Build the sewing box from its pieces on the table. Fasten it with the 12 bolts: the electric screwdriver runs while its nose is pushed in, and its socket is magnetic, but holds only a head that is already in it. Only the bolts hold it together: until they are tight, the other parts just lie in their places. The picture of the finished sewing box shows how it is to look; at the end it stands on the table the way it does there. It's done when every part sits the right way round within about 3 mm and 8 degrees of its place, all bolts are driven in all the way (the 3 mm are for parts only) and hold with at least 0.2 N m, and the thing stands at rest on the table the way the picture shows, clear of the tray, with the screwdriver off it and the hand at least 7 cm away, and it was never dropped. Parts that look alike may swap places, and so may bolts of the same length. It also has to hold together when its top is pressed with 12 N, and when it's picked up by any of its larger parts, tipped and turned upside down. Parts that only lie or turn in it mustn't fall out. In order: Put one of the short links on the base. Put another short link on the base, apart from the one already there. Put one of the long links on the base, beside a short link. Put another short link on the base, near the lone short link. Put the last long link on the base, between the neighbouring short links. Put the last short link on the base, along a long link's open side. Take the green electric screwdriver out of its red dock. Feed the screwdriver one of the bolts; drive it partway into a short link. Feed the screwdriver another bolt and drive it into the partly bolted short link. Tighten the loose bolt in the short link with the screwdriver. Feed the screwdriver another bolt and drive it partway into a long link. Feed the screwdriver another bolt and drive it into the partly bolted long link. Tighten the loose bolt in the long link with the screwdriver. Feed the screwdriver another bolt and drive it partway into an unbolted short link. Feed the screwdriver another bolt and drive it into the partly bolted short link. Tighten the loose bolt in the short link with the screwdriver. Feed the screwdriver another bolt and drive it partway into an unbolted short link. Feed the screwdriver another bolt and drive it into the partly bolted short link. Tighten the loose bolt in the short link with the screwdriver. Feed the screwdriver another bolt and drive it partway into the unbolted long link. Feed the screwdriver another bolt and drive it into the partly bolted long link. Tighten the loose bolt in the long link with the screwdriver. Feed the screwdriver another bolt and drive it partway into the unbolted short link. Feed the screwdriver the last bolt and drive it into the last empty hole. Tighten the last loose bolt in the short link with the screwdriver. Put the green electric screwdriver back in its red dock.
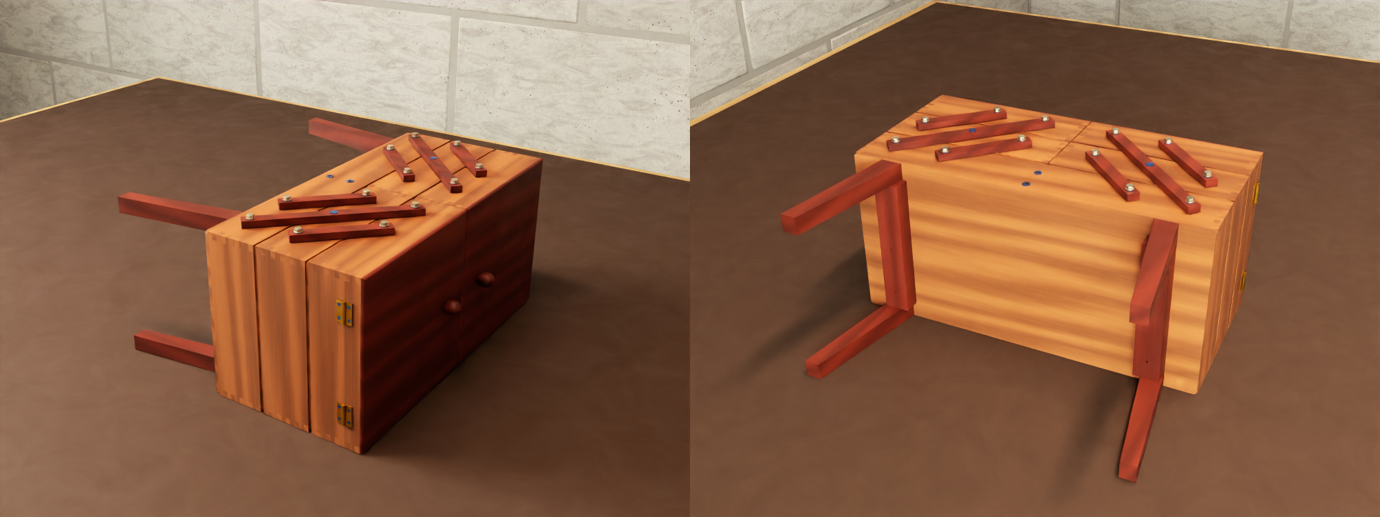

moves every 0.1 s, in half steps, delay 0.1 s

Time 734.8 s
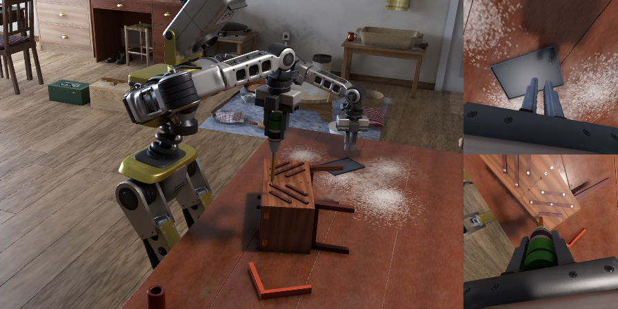C524 R534635591500600500586500450037e473592553 L617701721500600500599500512011e555629755

L520516521500444500500
L516518516500458500500
L509518512500474500500
L503516507501486498500
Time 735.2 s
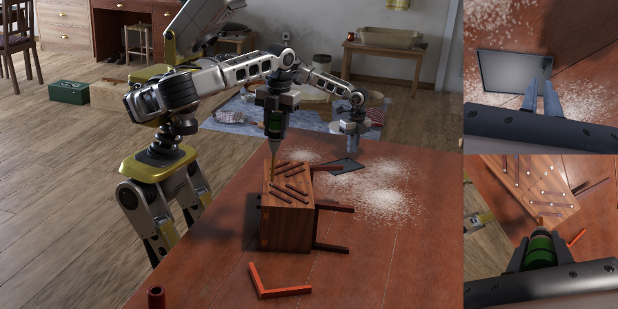C524 R534635591500600500586500450037e473592553 L620705725500600500590500543011e556631753

L502512501
L500508500
hold
hold
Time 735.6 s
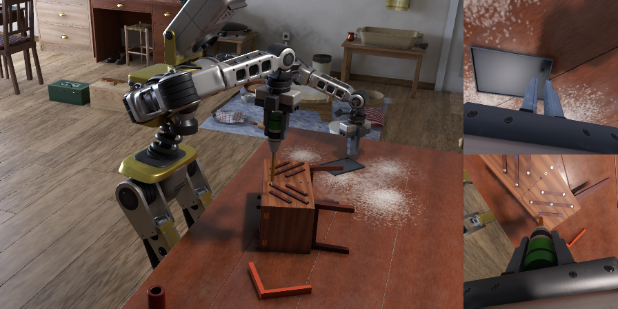C524 R534635591500600500586500450037e473592553 L620707725500600500589500545011e556632753

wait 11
R500500500
R501504503
R501510503
R501514505
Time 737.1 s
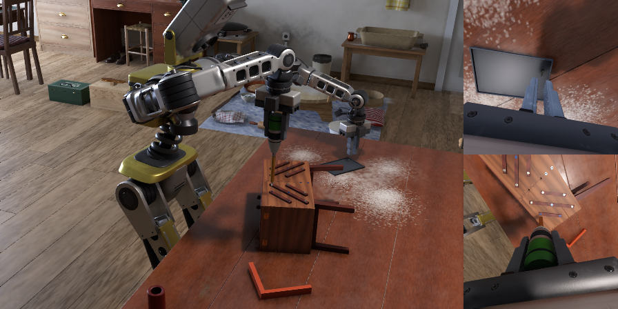C524 R534636591500600500586500450037e473593553 L620707725500600500589500545011e556632753

R501516505
R500514504
R501510503
R502506501
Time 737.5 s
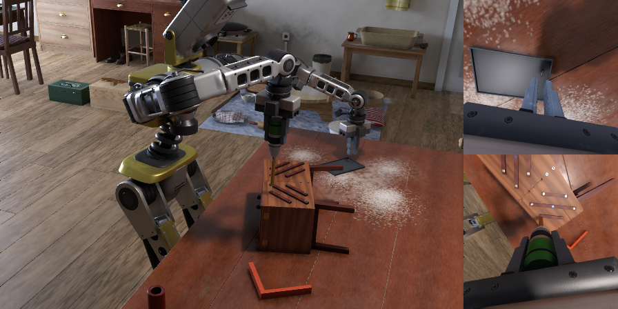C524 R534639592500600500586500450037e474594553 L620707725500600500589500545011e556632753

hold
R500502500
hold
R500502500
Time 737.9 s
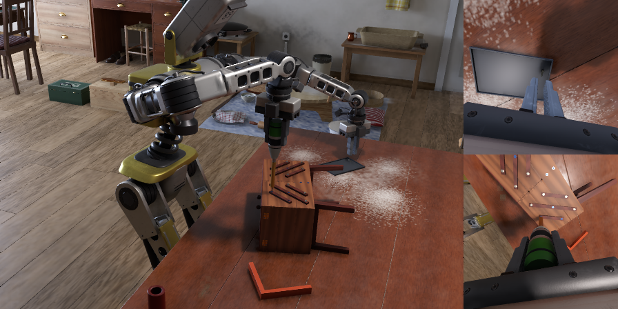C524 R534640592500600500586500450037e474594552 L620707725500600500589500545011e556632753

R500502500
R500502500
hold
R500500500
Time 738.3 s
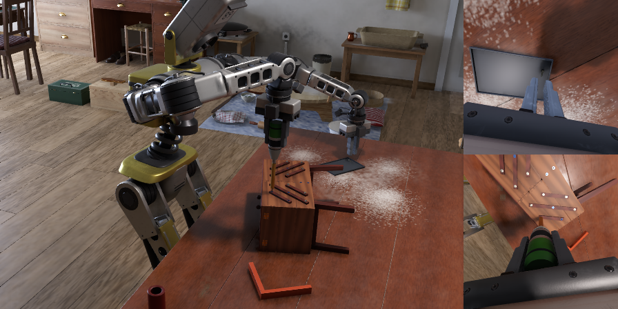C524 R534641592500600500586500450037e474595552 L620707725500600500589500545011e556632753

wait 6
R500498500
R500500500
hold
R502502501
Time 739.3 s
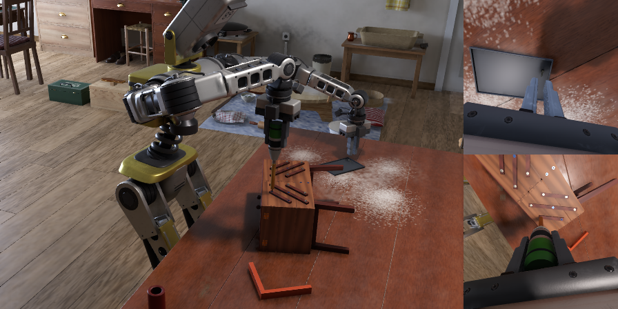C524 R534642592500600500586500450037e474595552 L620707725500600500589500545011e556632753

hold
R500502500
hold
R500502500
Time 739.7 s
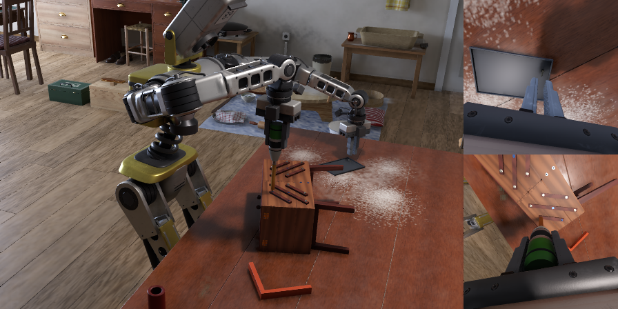C524 R534642592500600500586500450037e474595552 L620707725500600500589500545011e556632753

R500500500
R500500500
hold
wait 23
R500502500 L500502500500500500503
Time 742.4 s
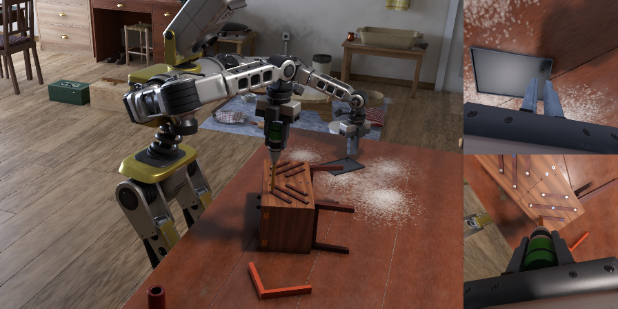C524 R534642592500600500586500450037e474595552 L620707725500600500589500545011e556632753

R500504500 L498506499500498500500
R500508500 L498514499500496500495
R500512500e500498500 L499524497499494502500
R500512500 L501528498499494502500
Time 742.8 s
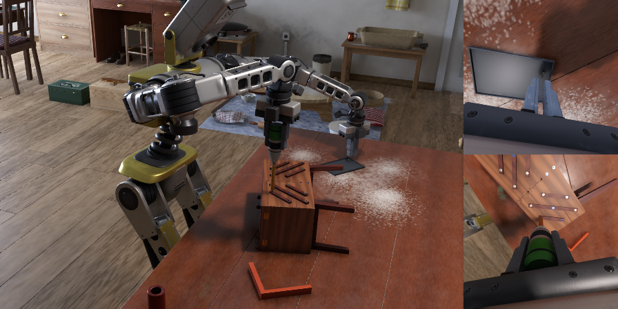C524 R534643592500600500586500450037e474595552 L620709725500600500588500548009e557633752

L500524500500494500500
L500518500
L501512498
L500508500
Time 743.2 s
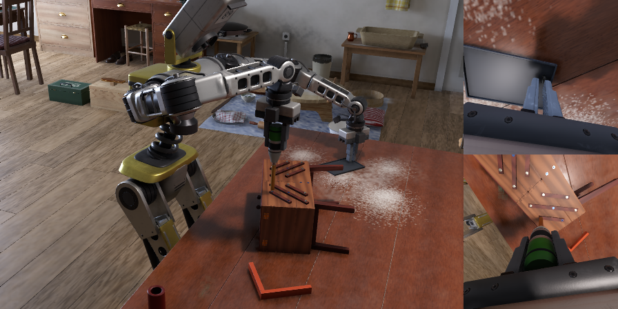C524 R534643592500600500586500450037e474595552 L620714725500600500587500550009e557634751

L500506500
L500504500
L501504498
hold
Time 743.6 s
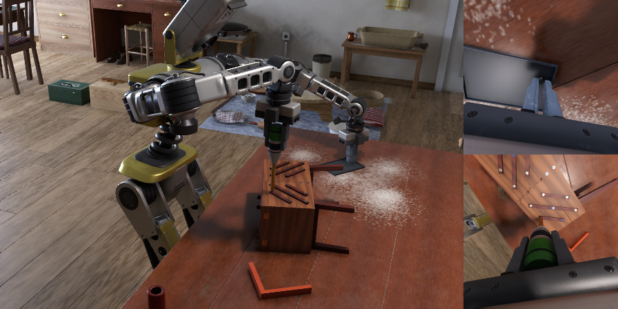C524 R534643592500600500586500450037e474595552 L620715725500600500587500550009e557635751

L500502500
hold
hold
hold
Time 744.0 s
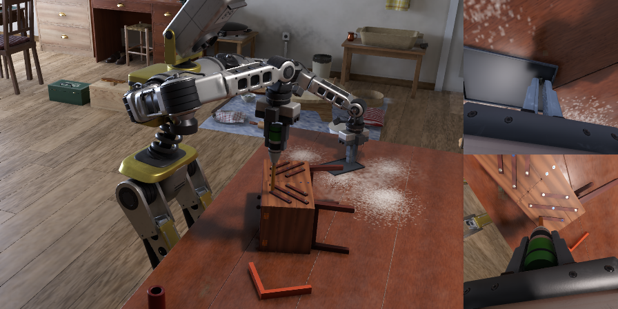C524 R534643592500600500586500450037e474595552 L620715725500600500587500550009e557635751

hold
hold
hold
hold
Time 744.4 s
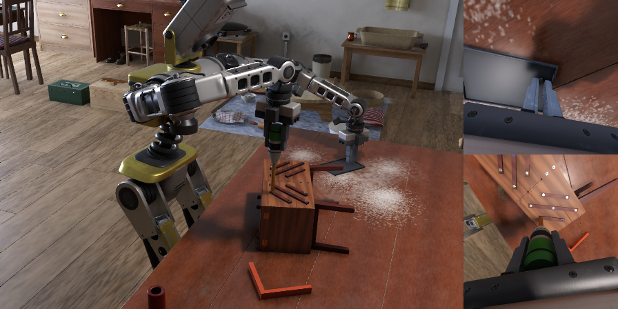C524 R534643592500600500586500450037e474595552 L620715725500600500587500550009e557635751

hold
hold
L501500498500500500491
hold
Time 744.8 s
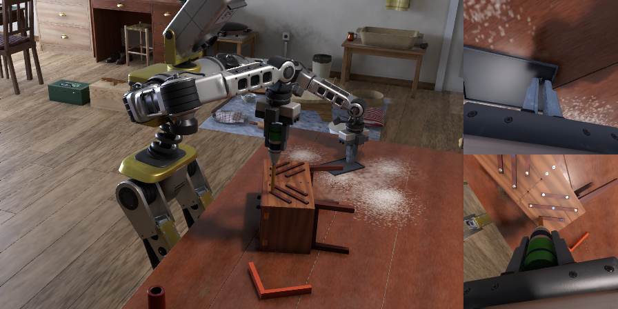C524 R534643592500600500586500450037e474595552 L620715725500600500587500550002e557635751

hold
hold
hold
hold
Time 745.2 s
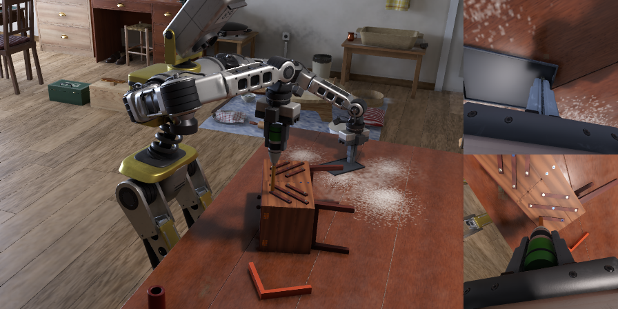C524 R534644592500600500586500450037e474595552 L620715725500600500587500550002e557635751

hold
R500502500
R500500500
R501500498
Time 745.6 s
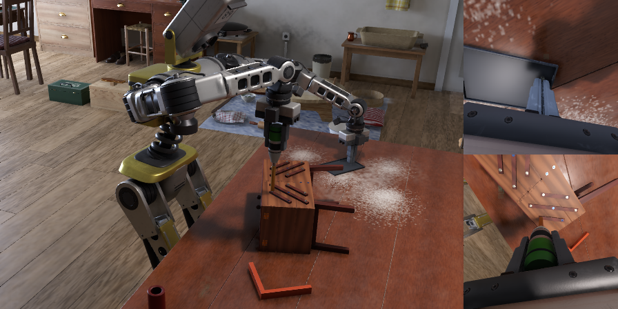C524 R534643592500600500586500450037e474595552 L620715725500600500587500550002e557635750

R501500498
hold
hold
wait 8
R500500500500498500500
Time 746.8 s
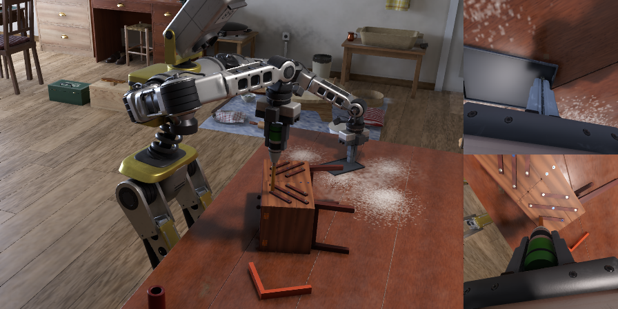C524 R534643592500600500586500450037e474595552 L620715725500600500587500550002e557635751

R500502500500492500500
R500498500500488500500
R501488503500492500500
R501480503
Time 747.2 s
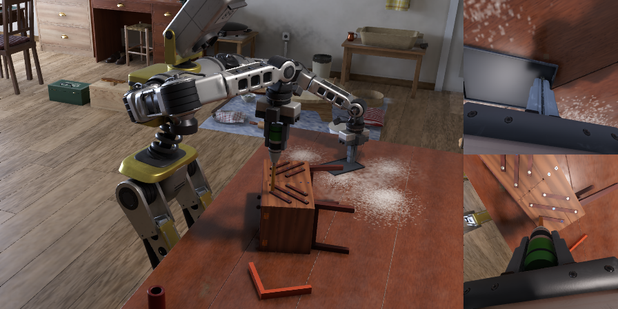C524 R534643592499600500589501455037e474595552 L620715725500600500587500550002e557635751

hold
hold
R500498500
hold
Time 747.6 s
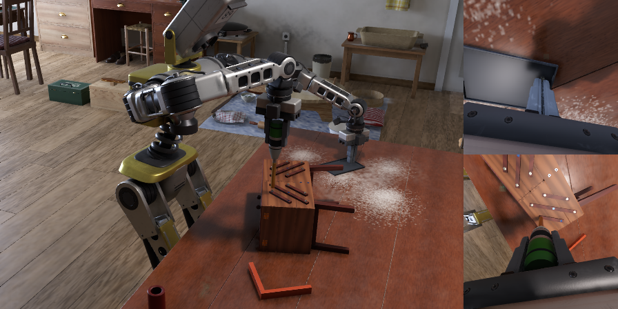C524 R534641592500600500589500455037e475594553 L620715725500600500587500550002e557635751

hold
hold
hold
hold
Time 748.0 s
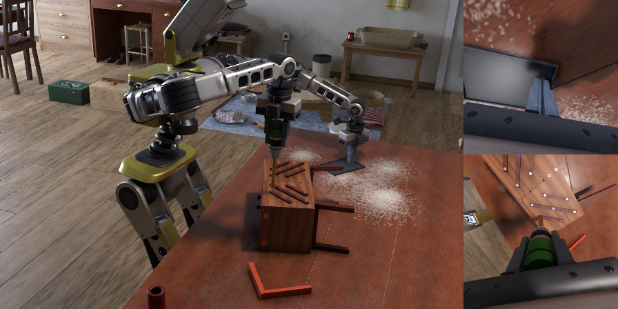C524 R534641592500600500589500455037e475594553 L620715725500600500587500550002e557635751

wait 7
R500494500 L499496502
R500488500 L499490502
R504482509501500498500 L498482499500504500500
R512476523507500497500 L494472494500514500500
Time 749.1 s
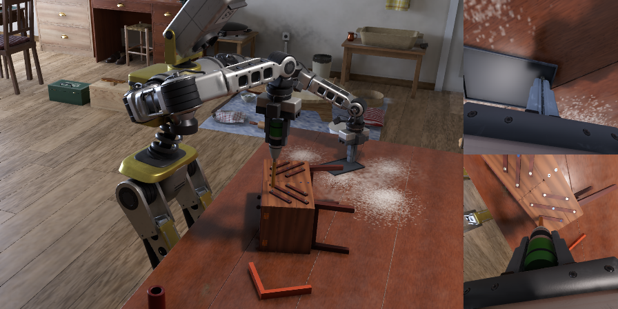C524 R534639592500600500589500455037e475593553 L620713725500600500587500550002e557634751

R519476539511500493500 L488468488500528500500
R527482553515502490500 L483472481500544500500
R529488561518502490500 L478478475500556500500
R530488562521502489500 L475478476500562500500
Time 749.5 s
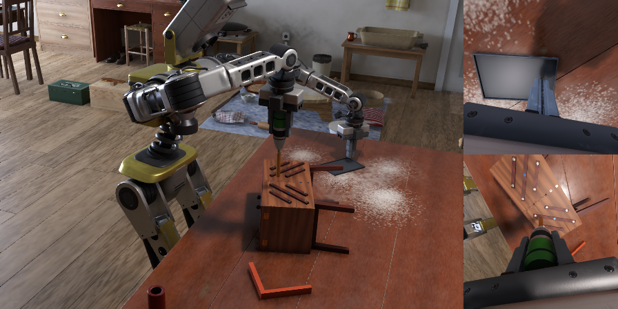C524 R539635602505599509589500454037e479593556 L617707722500600500597500526002e555631754

R530488562521502489500e519500511 L472476476500564500500
R532492563521502489500 L471476478500564500500
R534496564521502489500 L473478479499564502500
R534498564521504489500 L474480477501564503500
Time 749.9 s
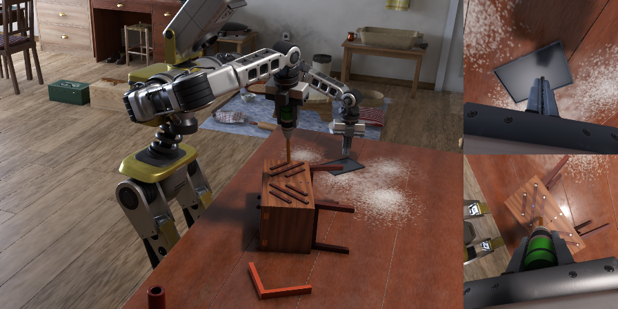C524 R546634615513596524588500453037e484595558 L611702717501600500598499479002e553629757

R533496566519502488500 L474478477502564501500
R533494566519502488500 L474478477500564500500
R531496565521502489500 L473478479500566500500
R530500562520502491500 L473480479500566500500
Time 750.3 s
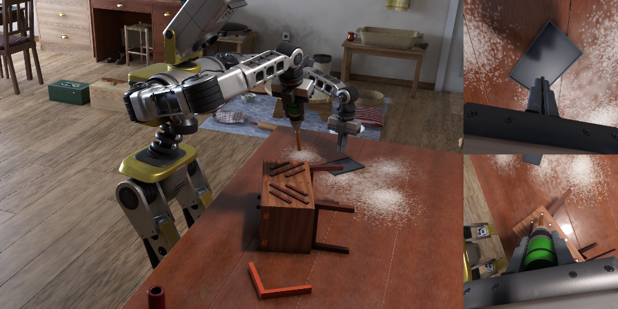C524 R553633630521590537587500451037e489597562 L605698712500600500576500436002e552628759

R530502560518502490500 L474480482500564500500
R529502557517502491500e520510517 L474482485499562502500
R523506547514502492500 L476482486499562502500
R515512530 L477480484500564500500
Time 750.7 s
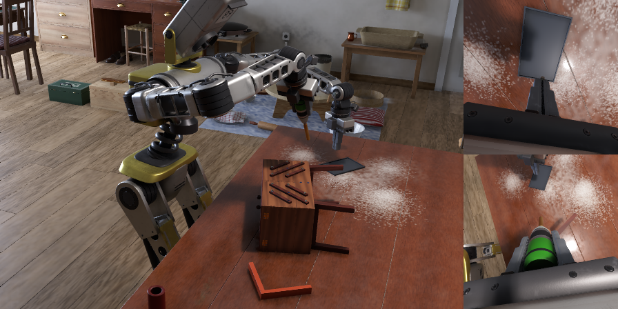C524 R559634643527583549587501450037e494600566 L600694708500600500538500407002e551627760

R508514518504500498500 L480478483500564500500
R503510511 L479478485500564500500
R502504504 L479478485500564500500
R500500500 L480478483500566500500e501490498
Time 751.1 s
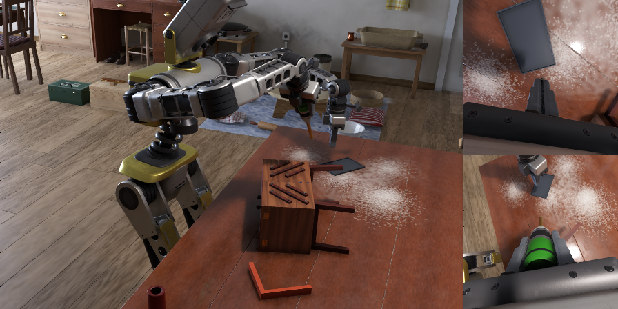C524 R561637646529581551587501450037e496601567 L595689705500600500490500400002e550626761

L481478482502566501500
L482480483500564500500
R500500500 L483480481500564500500
L486476480500564500500
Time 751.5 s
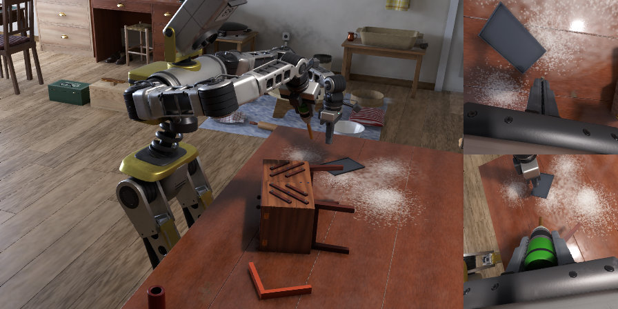C524 R561637646529581551587500450037e496601566 L591684701500600500445500416002e551625760

L484478479500564500500
L485482482500564500500
L486482480500564500500
L486478480502564501500
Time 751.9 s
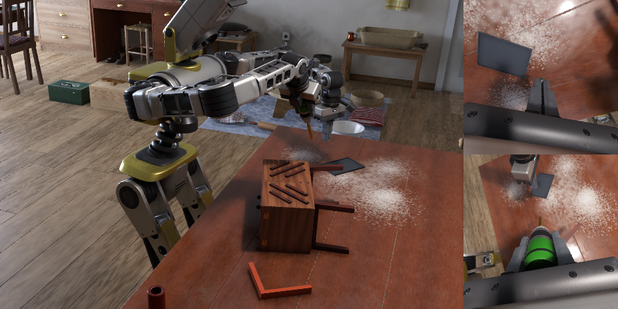C524 R561637646529581551587500450037e496601567 L588680697500600500412500452002e552625759

L486478477497562501500
L486480473490560501500e503490499
L484484467479554499500
L481488461467544501500
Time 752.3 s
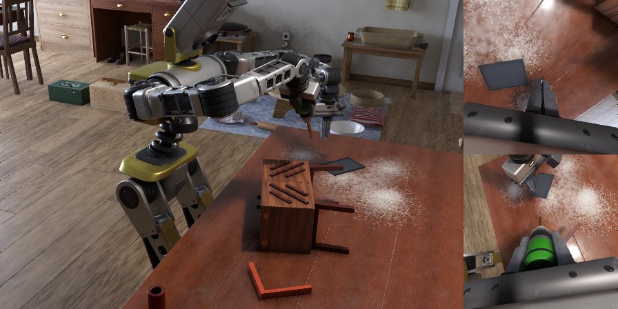C524 R561637646529581551587500450037e496601567 L585676691499600495400499496002e552623758

L477490456455536506500
L476492451448534509500
L477490449446532512500
L477488449446532517500
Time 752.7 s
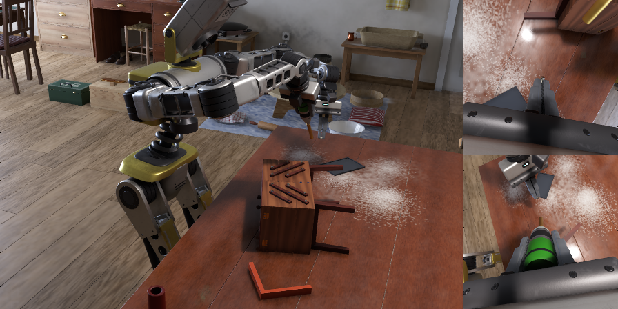C524 R561637646529581551587500450037e496601567 L580673681490593464403499524002e548624763

L476486451449532519500
L477488453455528517500
L478490459463522515500
L480492467477516512500
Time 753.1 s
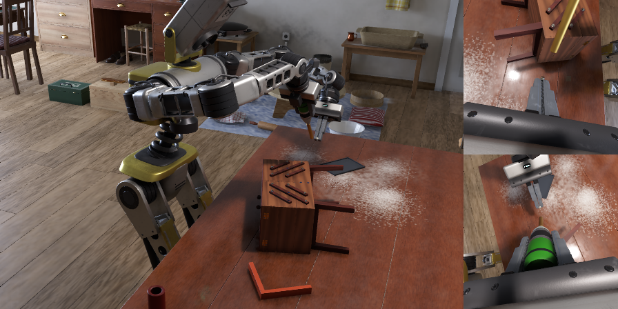C524 R561637646529581551587500450037e496601567 L575671671469572438410499545002e549627762

L485496475488510504500
L490498482
L493500489
hold
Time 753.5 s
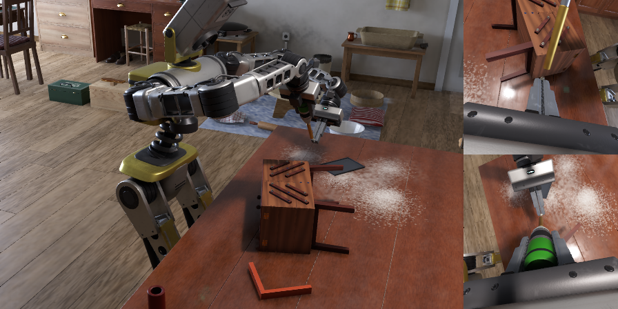C524 R561637646529581551587500450037e496601567 L573670666463566435413500550002e551628760

hold
hold
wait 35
R502502501
R505504503
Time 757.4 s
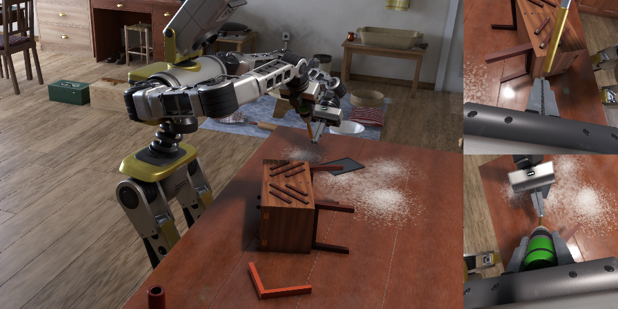C524 R561637646529581551587500450037e496601567 L573670666463566435413500550002e551628760

R509508505 L500498500
R508508507
R505510508
R505508508
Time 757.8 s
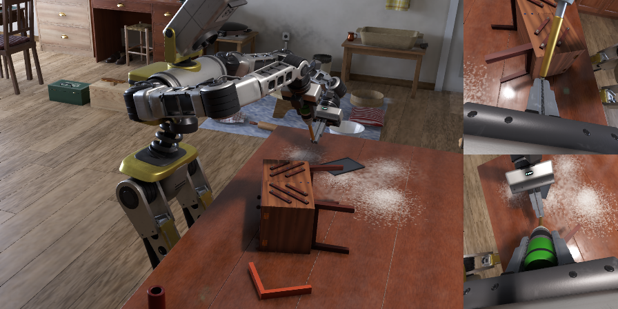C524 R563639648529581550587500450037e497602568 L573670666463566435413500550002e551628760

R505510508 L498498499499500502500
R504512509
R502514508
R502512508
